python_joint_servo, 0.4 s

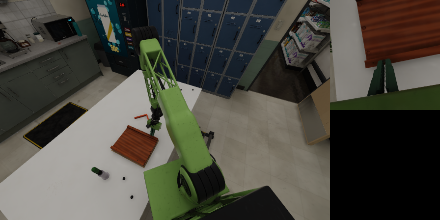R joints -4 61 138 92 21 131, 501 117 58, -32 33 -89, 68 73 3, 6. Torso joints 807. Base. Head -19 50. Camera 13 169 964, 61 -21 -77, -33 -94 0
arm.servo_j([-0.069, 1.063, 2.410, 1.598, 0.361, 2.294])
arm.gripper.move(0.006)
torso.move(0.807)
base.move(0.000, 0.000, 0.000)
head.move(-0.335, 0.872)

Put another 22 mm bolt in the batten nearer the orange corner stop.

arm.servo_j([-0.070, 1.066, 2.407, 1.600, 0.361, 2.294])
arm.gripper.move(0.000)
head.move(-0.333, 0.872)
